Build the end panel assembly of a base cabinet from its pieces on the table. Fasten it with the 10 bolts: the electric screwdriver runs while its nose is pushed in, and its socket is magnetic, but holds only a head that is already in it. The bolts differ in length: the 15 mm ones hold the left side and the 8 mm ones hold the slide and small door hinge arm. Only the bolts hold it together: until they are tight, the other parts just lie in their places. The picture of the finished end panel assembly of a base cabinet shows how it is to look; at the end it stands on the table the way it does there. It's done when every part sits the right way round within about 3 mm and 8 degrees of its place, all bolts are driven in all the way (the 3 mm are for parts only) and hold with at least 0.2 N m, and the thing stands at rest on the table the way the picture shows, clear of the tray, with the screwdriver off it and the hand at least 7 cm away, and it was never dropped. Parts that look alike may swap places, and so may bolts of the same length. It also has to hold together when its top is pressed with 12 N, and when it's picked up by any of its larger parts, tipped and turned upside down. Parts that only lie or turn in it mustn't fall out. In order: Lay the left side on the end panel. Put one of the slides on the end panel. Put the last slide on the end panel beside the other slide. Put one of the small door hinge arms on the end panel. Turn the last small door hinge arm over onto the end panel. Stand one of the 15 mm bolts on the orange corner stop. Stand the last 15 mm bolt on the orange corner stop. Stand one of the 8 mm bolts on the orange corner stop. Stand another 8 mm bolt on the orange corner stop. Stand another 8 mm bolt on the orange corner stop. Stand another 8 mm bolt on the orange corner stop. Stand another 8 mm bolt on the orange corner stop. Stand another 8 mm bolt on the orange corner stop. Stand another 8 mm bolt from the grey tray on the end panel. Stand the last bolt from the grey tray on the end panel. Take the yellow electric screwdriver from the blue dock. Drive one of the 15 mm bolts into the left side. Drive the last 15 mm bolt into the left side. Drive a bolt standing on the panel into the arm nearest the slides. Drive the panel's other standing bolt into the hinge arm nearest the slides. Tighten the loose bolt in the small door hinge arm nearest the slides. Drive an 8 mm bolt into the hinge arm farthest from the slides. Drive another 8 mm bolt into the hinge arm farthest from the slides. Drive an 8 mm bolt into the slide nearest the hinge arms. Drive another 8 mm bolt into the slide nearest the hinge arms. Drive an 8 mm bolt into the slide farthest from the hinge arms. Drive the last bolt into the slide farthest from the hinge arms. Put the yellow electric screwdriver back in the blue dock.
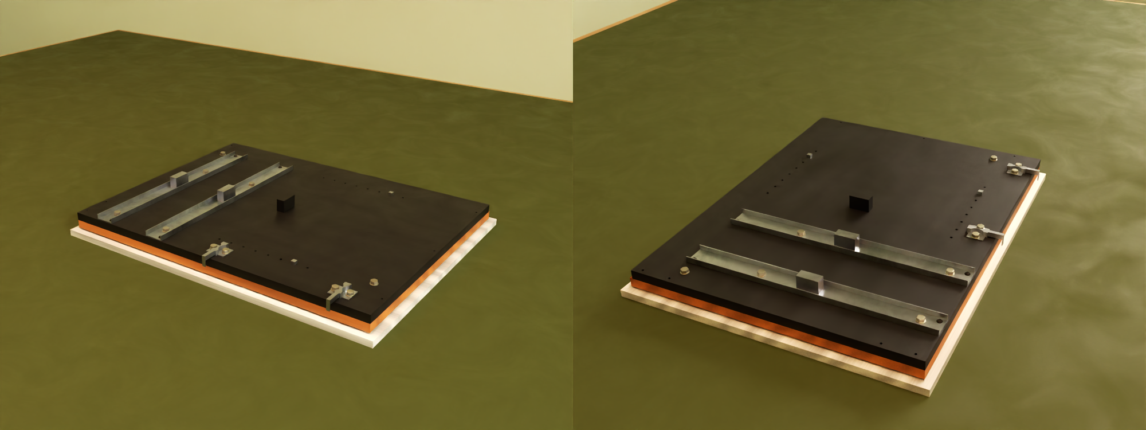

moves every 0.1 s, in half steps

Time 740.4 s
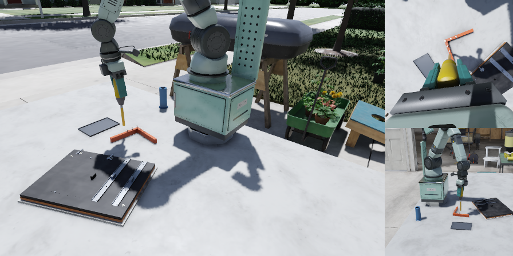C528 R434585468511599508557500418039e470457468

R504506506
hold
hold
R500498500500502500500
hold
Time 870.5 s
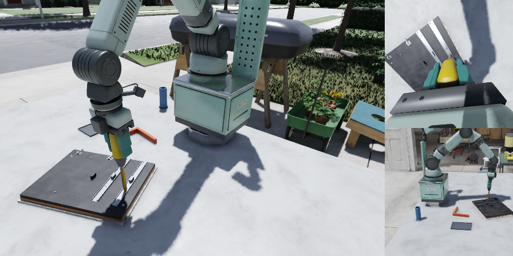C528 R453592382507599511583500444038e478475425

hold
hold
hold
hold
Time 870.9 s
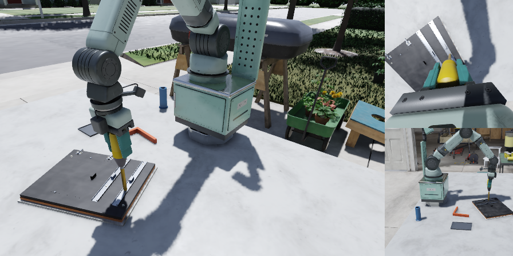C528 R453592382507599511583500444038e478475425

hold
hold
hold
hold
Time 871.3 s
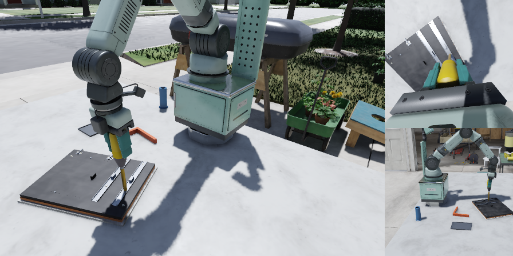C528 R453592382507599511583500444038e478475425

hold
R502506502
hold
R500506500
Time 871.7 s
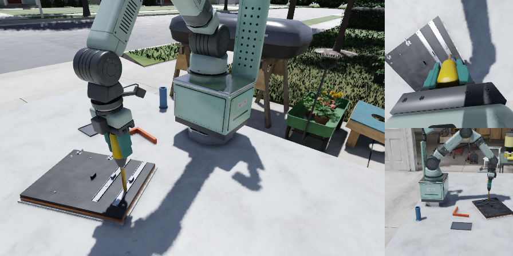C528 R453592383507599511583500444038e478475425

R500506500
hold
hold
hold
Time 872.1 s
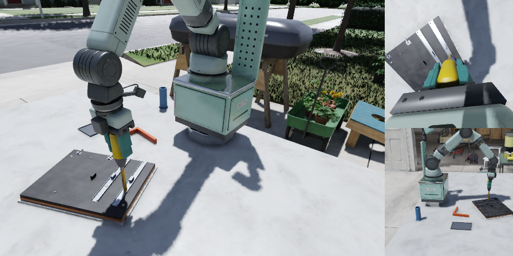C528 R453592383507599511583501445038e478475425

hold
hold
hold
R500506500
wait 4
R500508502
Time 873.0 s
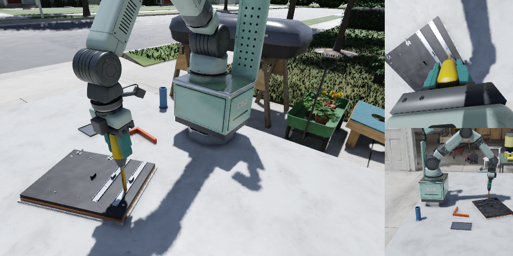C528 R453592382507599511583500444038e478475425

hold
hold
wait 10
R502506500
R502504500
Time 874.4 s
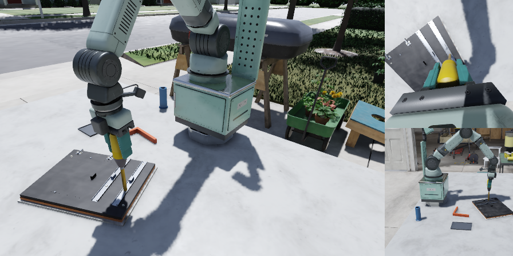C528 R453592383507599511583500444038e478475425

R502500500
R500496500
R500490500
R500478500
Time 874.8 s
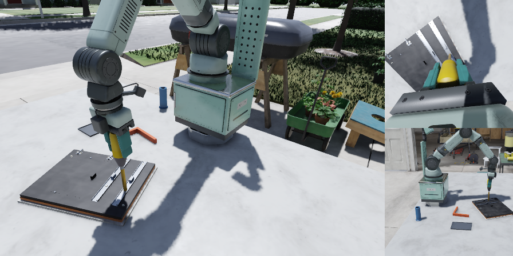C528 R453591383507599511583500444038e478474425

R502460504
R501452514
R503452530
R506454554
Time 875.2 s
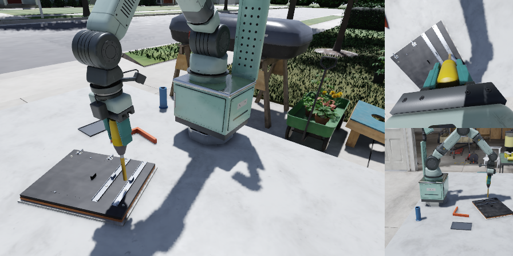C528 R454583386507599511583500444038e481468431

R505456574
R502464586
R496470594
R486474595
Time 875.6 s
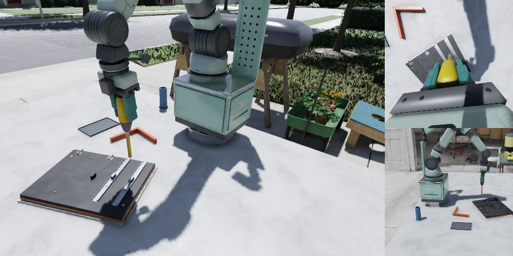C528 R454575404507599510583500444038e484458444

R474476593
R464476585
R456476580
R450476580
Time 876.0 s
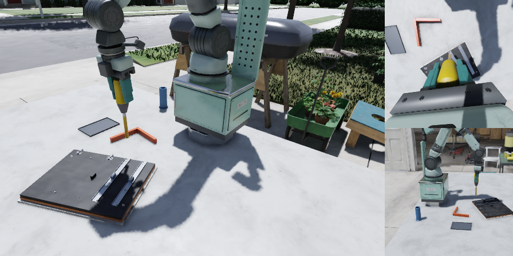C528 R447570423507599510583500444038e486453455

R448476584
R448476594
R454480596
R458478600
